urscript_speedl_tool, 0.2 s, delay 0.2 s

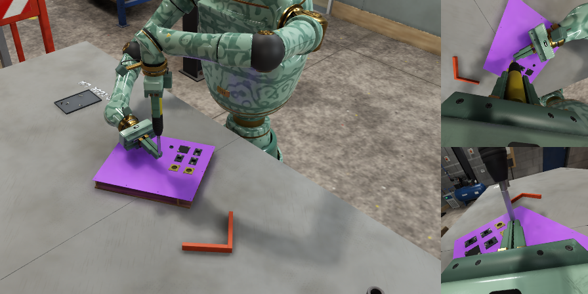R -155 889 1067, 69 21 -69, -71 0 -71, 2. L -148 721 1059, 1 100 0, -2 0 100, 30. Base. Camera 972, 3 63 78, 100 -4 0

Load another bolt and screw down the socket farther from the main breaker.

speedl(in_tool([0.000, 0.000, 0.000, 0.00, 0.00, 0.00]), a=5) # right
rq_move(216) # right
speedl(in_tool([0.000, 0.000, 0.000, 0.00, 0.00, 0.00]), a=5) # left
rq_move(209) # left
set_base([0.000, 0.000, 0.00])
